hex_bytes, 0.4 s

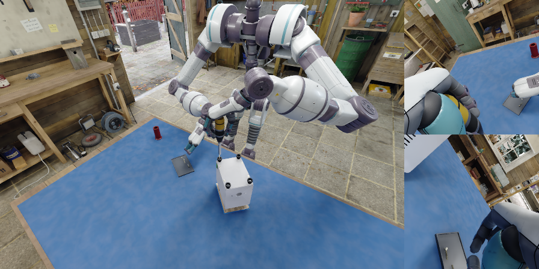R -106 754 765, -43 90 0, -40 -19 -90, 0, tips 24 45 133, 27 72 135, 9 54 92. L 47 489 599, -3 100 0, 100 3 1, 27, tips 21 -32 153, 34 -77 154, 10 -82 155. Base. Camera 843, -3 64 77, 100 5 0

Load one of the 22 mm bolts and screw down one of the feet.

6DA8109719E1A3C9E4FEC800800800800800800800800800801802806800800800E5F8087EE8008008008007F680D7F5800800800
